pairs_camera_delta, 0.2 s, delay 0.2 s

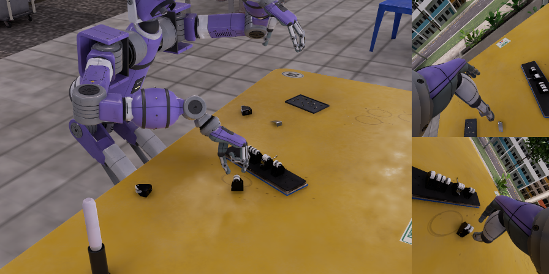R 88 94 1557, 10 97 23, 99 -8 -10, 17, tips 15 24 124, 15 70 125, 7 43 74, -10 40 66. L 245 -296 1709, 3 88 48, -84 -23 49, 96, tips 15 12 123, 21 -106 124, 4 -106 125, -13 -107 122. Base. Camera 905, -3 -88 -48

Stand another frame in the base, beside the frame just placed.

R: position x=+2 y=+14 z=+9 rotation rx=-0.2 ry=-0.2 rz=-0.7 grip=+1 thumb thumb_x=+0 thumb_y=+0 thumb_z=+0 index index_x=+0 index_y=+0 index_z=+0 middle middle_x=+0 middle_y=+0 middle_z=+0 ring ring_x=+0 ring_y=+0 ring_z=-1
